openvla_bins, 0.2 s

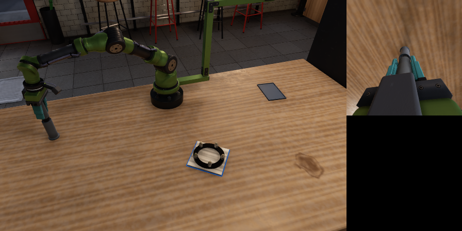R -538 -11 1023, -12 76 64, -5 -65 76, 35. Camera 782, -2 -76 -65

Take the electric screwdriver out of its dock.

128 115 117 128 128 128 0
